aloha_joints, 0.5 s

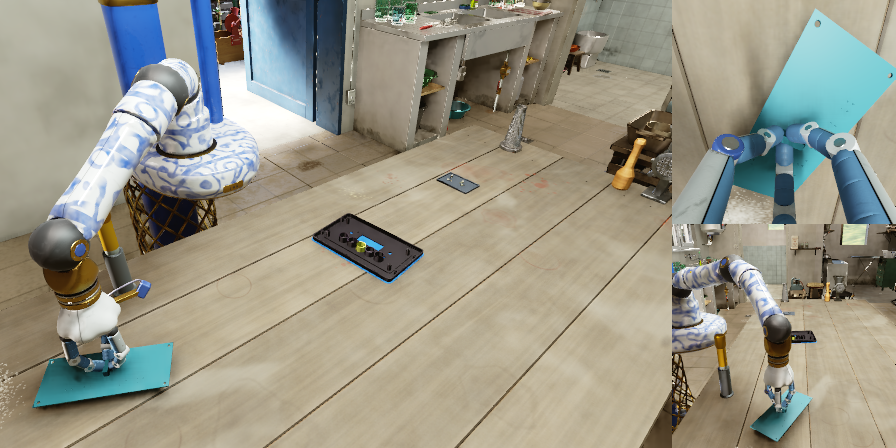R joints 24 71 -37 59 41 62 -29, 525 -399 38, 1 0 -100, 86 -51 1, 5, tips 0 -9 147, 10 5 146, -9 6 147. Torso joints 531. Base. Camera 1139 -445 679, -60 56 -57, 67 75 4
[0.413, 1.232, -0.654, 1.024, 0.712, 1.076, -0.513, 0.03, 0.000, -0.009, 0.147, 0.010, 0.005, 0.146, -0.009, 0.006, 0.147, 0.531, 0.000, 0.000, 0.000]

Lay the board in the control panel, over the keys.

[0.393, 1.177, -0.665, 1.054, 0.692, 1.105, -0.501, 0.00, 0.000, -0.001, 0.142, -0.001, -0.001, 0.140, 0.003, -0.001, 0.140, 0.531, 0.000, 0.000, 0.000]
